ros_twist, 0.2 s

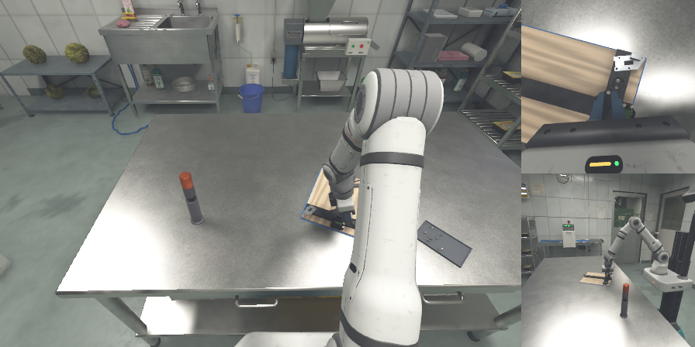R 538 -144 35, -3 -34 -94, -100 8 0, 11. Base. Head 0 43. Camera 6 151 731, 73 1 -69, 1 -100 0

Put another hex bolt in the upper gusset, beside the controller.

twist: {linear: {x: 0.000, y: 0.000, z: 0.000}, angular: {x: 0.00, y: 0.00, z: 0.00}}
gripper: {position: 0.011}
cmd_vel: {linear: {x: 0.000, y: 0.000}, angular: {z: 0.00}}
head: {pan: 0.00, tilt: 0.00}
